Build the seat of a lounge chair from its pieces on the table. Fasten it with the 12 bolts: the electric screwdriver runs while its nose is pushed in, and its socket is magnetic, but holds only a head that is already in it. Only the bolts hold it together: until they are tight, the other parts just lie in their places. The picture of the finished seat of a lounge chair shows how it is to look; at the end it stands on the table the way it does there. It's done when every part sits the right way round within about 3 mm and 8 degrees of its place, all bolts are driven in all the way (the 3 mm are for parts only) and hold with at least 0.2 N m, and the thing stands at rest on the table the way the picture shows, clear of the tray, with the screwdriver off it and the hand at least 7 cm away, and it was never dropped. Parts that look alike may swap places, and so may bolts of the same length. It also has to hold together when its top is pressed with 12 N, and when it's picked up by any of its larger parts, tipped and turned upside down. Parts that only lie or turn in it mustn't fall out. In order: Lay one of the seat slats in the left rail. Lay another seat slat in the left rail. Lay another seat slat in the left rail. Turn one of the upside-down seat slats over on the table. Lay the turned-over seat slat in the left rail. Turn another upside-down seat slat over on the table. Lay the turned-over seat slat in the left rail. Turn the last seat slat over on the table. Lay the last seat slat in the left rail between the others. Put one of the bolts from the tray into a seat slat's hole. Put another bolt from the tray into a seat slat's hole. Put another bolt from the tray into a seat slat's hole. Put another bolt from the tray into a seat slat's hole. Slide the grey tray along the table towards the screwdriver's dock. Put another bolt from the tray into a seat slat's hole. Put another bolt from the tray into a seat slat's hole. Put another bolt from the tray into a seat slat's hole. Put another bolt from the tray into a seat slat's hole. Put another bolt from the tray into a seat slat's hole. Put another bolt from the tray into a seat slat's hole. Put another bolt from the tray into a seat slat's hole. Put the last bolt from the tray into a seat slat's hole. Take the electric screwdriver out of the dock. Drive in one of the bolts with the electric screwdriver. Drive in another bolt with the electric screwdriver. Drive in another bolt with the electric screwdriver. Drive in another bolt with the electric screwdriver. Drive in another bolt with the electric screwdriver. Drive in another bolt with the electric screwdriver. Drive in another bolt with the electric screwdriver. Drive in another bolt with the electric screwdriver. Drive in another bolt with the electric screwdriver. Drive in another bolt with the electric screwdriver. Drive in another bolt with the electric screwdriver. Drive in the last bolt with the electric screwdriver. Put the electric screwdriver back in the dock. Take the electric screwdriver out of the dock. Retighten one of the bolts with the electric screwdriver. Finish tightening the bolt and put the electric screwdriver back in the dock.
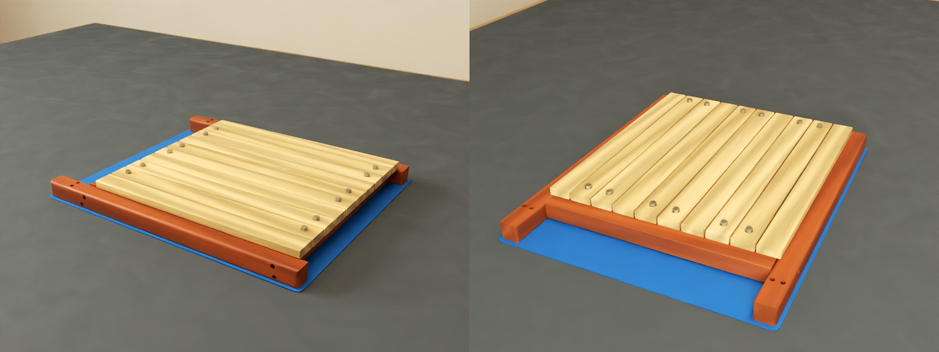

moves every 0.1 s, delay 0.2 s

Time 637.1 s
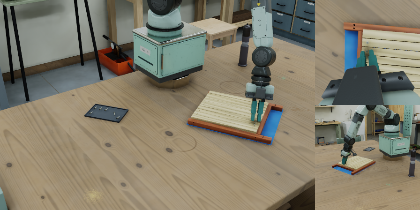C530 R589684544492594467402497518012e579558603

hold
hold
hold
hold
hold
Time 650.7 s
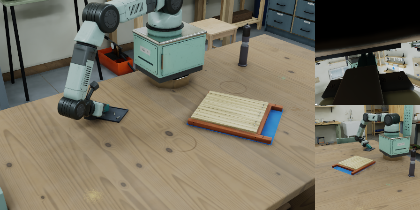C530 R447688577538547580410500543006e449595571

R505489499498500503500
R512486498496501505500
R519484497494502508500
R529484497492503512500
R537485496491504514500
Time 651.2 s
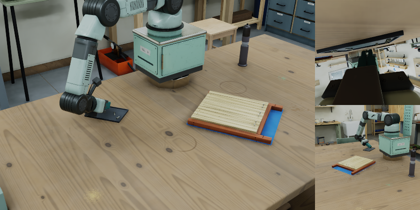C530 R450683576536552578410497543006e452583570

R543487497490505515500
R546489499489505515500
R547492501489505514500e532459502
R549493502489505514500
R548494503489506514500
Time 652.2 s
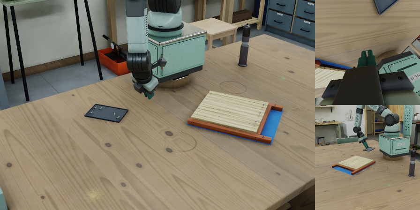C530 R493674576512587549427474563006e485545570

R549497509486508512500
R549498511486508512500
R547499512487507511500
R545500513487507510500
R544500514486507510500
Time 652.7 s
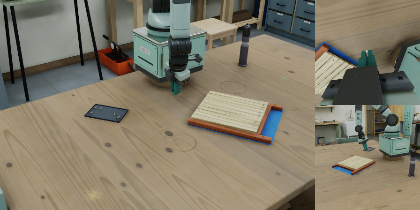C530 R518672580496596527442476578006e519535576

R544501515486507510500e572501549
R542502516486507509500
R539504515486507508500
R534507514486506508500
R528510513487505507500
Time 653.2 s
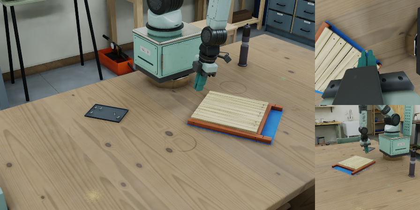C530 R541673587480598505456486589006e556535597

R519511511490504505500
R511510507494503503500
R506508503497502502500
R503506501
R501504501
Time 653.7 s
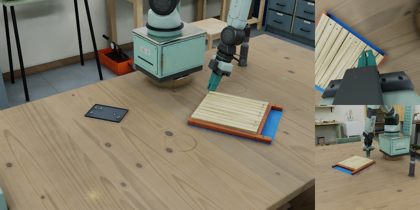C530 R553677592469594489466500594006e579544623

hold
hold
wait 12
R500501500
R500504500
R500507499
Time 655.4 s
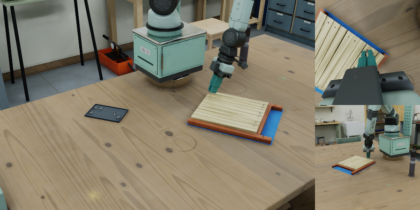C530 R554679593468594488466500594006e581547624

R500508499
R500507499
R500505500
hold
R500501500
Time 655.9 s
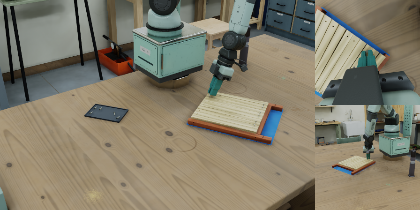C530 R554682592468594488466500594006e582549622

R500501500
R499501500
R499501500
R500501500
R501501499
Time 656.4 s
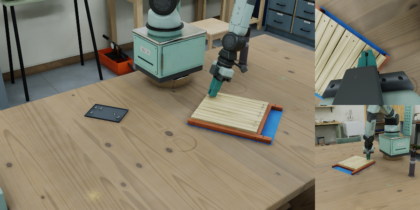C530 R554683592468594488466500594006e582550622

R501501500
hold
R500501501
R499502500
hold
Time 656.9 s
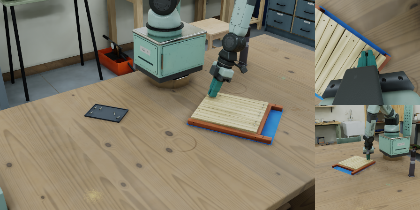C530 R554684592468594488466500594006e583551622

hold
hold
hold
hold
hold
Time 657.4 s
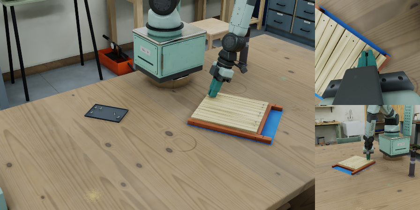C530 R554684592468594488466501594006e583551621

Re504504507
R500502500500500500514
R500502500500500500506
hold
hold
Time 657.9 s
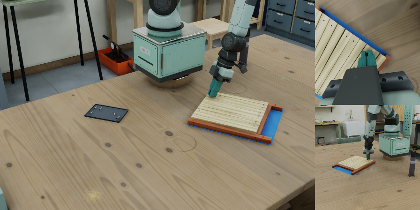C530 R554684592468594488466501594006e583551623

hold
hold
hold
hold
hold
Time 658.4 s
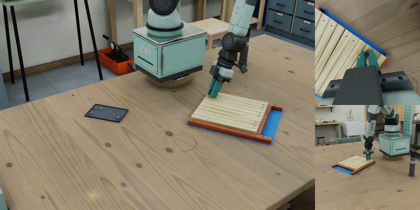C530 R554684592468594488466501594012e583551623

hold
hold
hold
hold
hold
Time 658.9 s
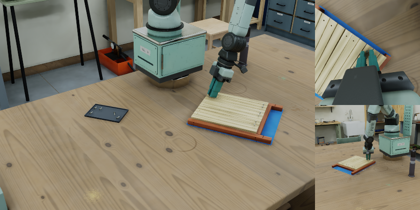C530 R554684592468594488466501594012e583551623

hold
hold
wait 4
R499500500
R499498500
R498493500501499500500
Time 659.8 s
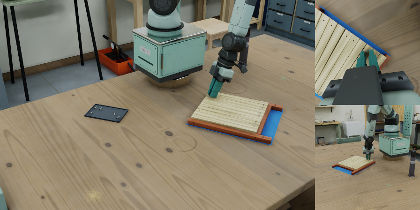C530 R554684592468594488466501594012e583551623

R496489499502499499500
R491486495505498498500
R485485491508496497520
R475486488511494495500
R467488486513493494500
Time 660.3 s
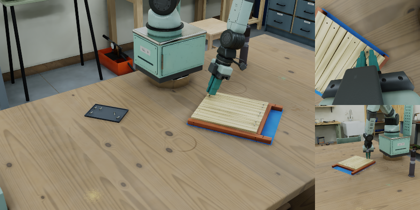C530 R552680592470595491465498594012e579547620

R459491485515492493500
R457493485515492492500
R454495485515492491500
R453496485515492491500
R450498485515492491500
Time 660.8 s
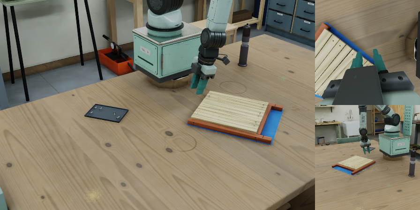C530 R533674584482598512451481585032e545536586

R449499487515492490500
R448500489515492489500
R448499491515492489500
R448499493514492488500
R449500494514492488500
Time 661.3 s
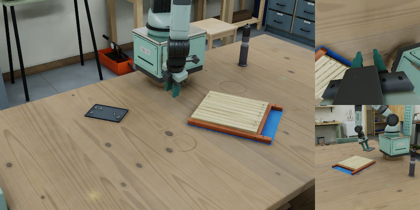C530 R510673579495594534436471571032e514538573

R448501495514492487500
R448501495513492487500
R448502496512493487500
R449503498512493487500
R449504500513494487500
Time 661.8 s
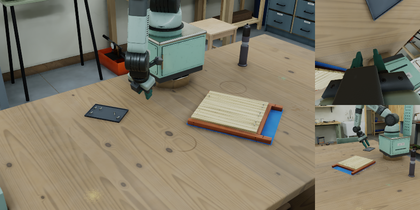C530 R481673576511581557419474552032e481550568

R449505501513494486500
R450507502512494485500e460543500
R453508504511494485500
R461510505510495487500
R468512506509496488500
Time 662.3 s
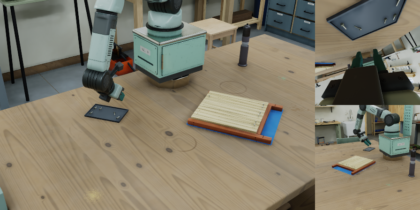C530 R454675576523563575409487538032e460570568

R478512505507497491500
R486511504505498494500
R492509502503499496500
R497507501
hold
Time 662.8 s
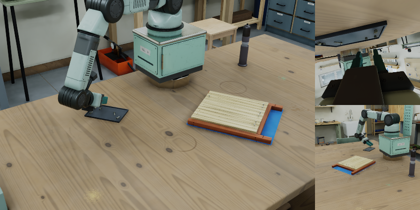C530 R442680579528549583406499533032e453586568

hold
R500500499
hold
hold
hold
hold
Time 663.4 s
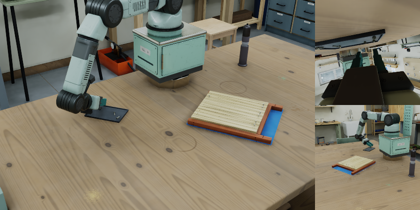C530 R441682579529547583405500532032e453589569

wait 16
R500500500500500500479
hold
hold
hold
hold
hold
R500501500
R500503500
R500506500
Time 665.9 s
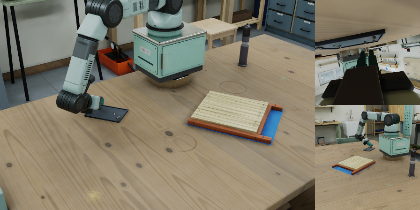C530 R441682579529547583405500532011e453589569

R500509499
R500511499
R500510500
R500508500
R500506500
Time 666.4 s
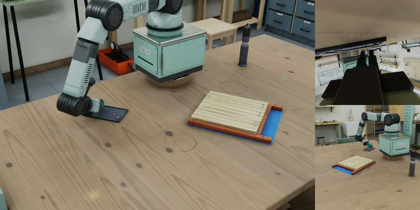C530 R441686578529547583405500532011e453593568

R500504500
hold
hold
R500500500500500500489
hold
hold
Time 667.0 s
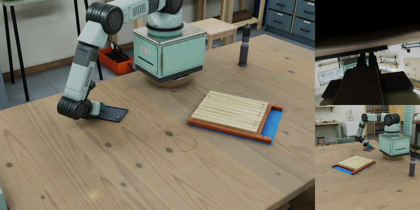C530 R441688578529547583405500532011e453595568

hold
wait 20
R500498500
R501496500
R503492499499500502500
R507489498498501504500
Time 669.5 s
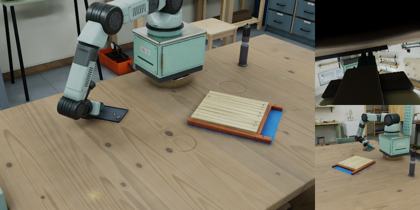C530 R441688579529547583405500532006e453594568

R515485497496502506500
R524484496494503509500
R534484495491503512500
R544486496489504514500
R550488498488505515500
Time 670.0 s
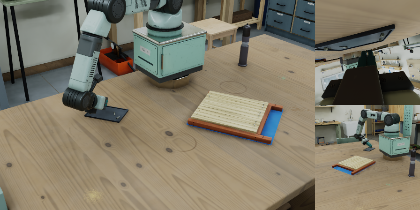C530 R449681577525556579407492535006e459577566

R552490499488506515500e535453502
R552491499488506514500
R551493501488507514500
R551494503488507513500
R553495505488507513500
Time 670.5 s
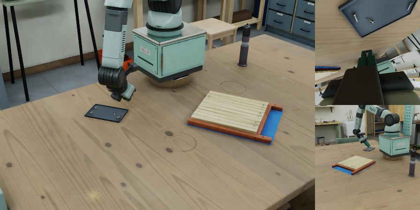C530 R472676576515574565414477546006e474557566

R552495507488507513500
R551496508487507512500
R551497509486508512500
R552497510486508512500
R551497512486508511500
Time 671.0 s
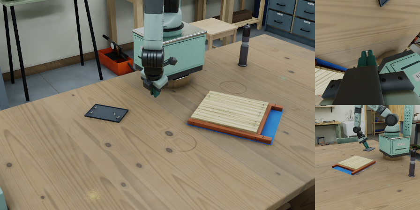C530 R501673579501590544429469563006e506540571

R549498513486508510500
R549498514486508510500
R550499516486508510500
R550500518485508509500e570499549
R548502519485508509500
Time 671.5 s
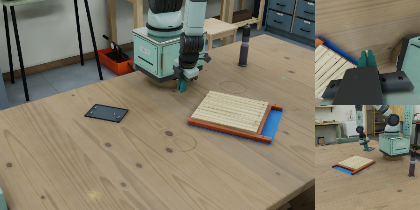C530 R527672585486597521445474580006e542535586

R546504520484508508500e565509566
R542506519484508508500
R534508517486507507500
R525510514489506505500
R515511510492504503500
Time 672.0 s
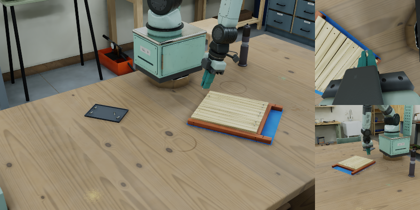C530 R550674594472596498461490592006e574540618

R509510506494502502500
R504507503
R501505501
hold
hold
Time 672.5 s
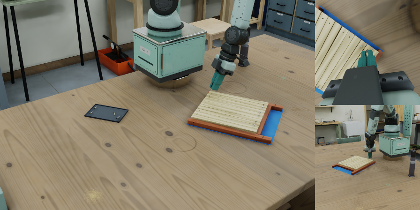C530 R556679597467594489466499594006e582547629

hold
hold
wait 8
R500502500
R500505500
R500508500
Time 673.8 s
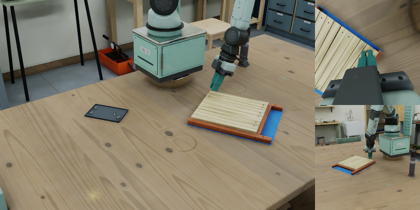C530 R556679597467594489466499594006e582547629

R501508500
R501507501
R500504501
R500502500
R500501500
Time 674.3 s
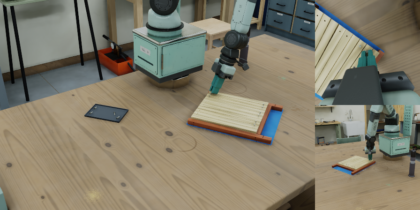C530 R556683598467594489466499594006e584550628

R500501500
R499501500
hold
R500501499
hold
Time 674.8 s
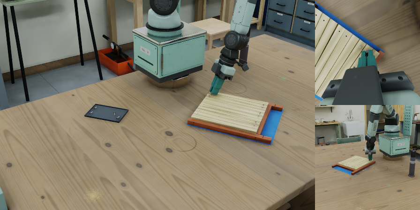C530 R556683598467594489466499594006e584551627

R501502500
hold
hold
R500501501
hold
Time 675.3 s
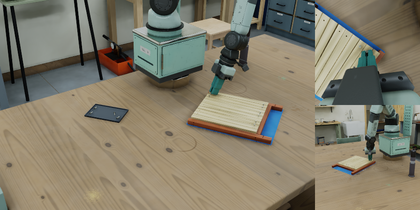C530 R556684597467594489466499594006e584551627

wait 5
Re503504506
R500501500500500500514
R500501500500500500506
hold
hold
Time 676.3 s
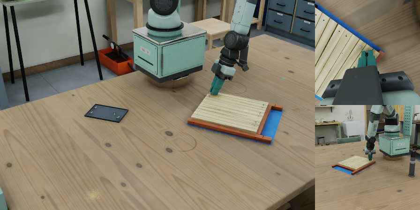C530 R557684598467594489466499594006e585551629

hold
hold
hold
hold
hold
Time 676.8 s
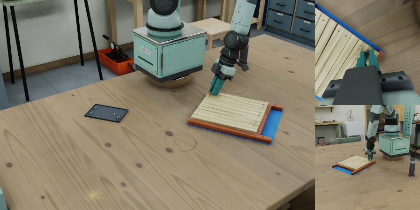C530 R557684598467594489466499594012e585551629

hold
hold
hold
hold
hold
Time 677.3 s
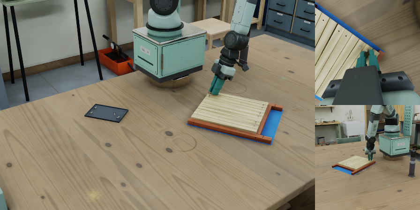C530 R557684598467594489466499594012e585551629

hold
hold
hold
hold
hold
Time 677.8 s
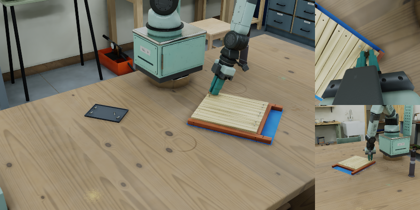C530 R557684598467594489466499594012e585551629

hold
hold
hold
hold
R500499500
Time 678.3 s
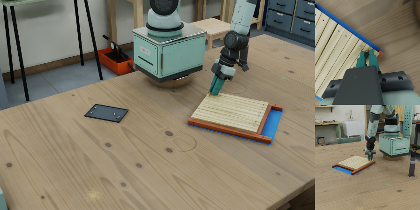C530 R557684598467594489466499594012e585551629

R499497499500500500500
R497492499501500500500
R495488497502499499500
R490485493505497498500
R482485489509496497520
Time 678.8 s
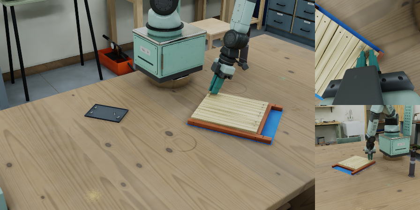C530 R556681597467594490466498594012e584550629

R472487485512495496500
R464489482514493495500
R456491480516492494500
R452493480517492493500
R448494481517492492500
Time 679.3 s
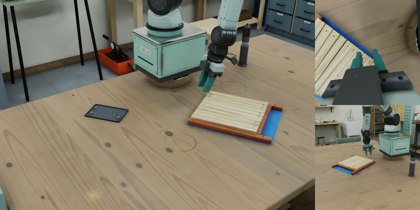C530 R540674590476597508455482587032e562538600

R449496483516492492500
R446497484515493492500
R446498485515493492500
R447498488515493491500
R446499489516492490500
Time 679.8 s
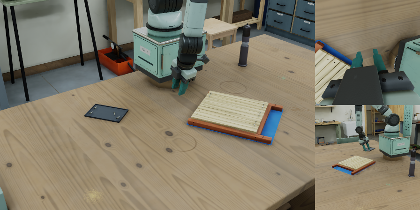C530 R514672582487594532440467573032e527537576

R447501492515493490500
R445501492514493490500
R446501493514493490500
R447501494514493489500
R445502496514494489500
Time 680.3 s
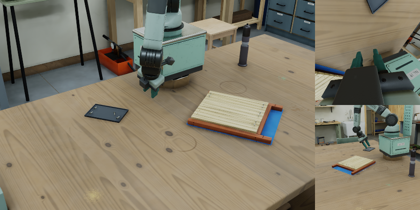C530 R486672577499584555424463554032e498545567

R445503498514494488500
R445505499513494488500
R445506501513494487500
R448507503513495487500
R451509505513495487500
